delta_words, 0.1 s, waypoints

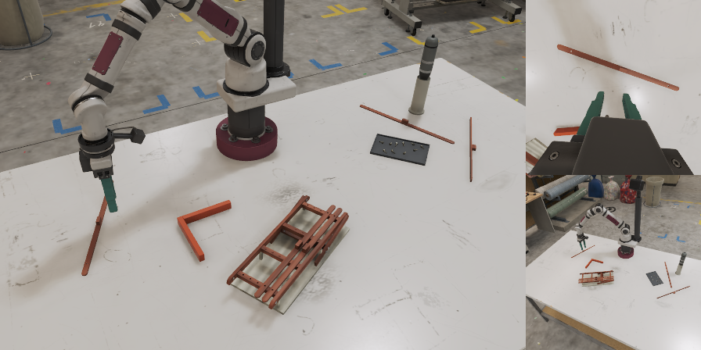R -332 749 833, 0 100 0, -28 0 96, 34. Camera 827, 0 63 78, 100 0 0

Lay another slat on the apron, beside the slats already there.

R left 40 down 10 away 10 cw 12 tipleft 1 open 1
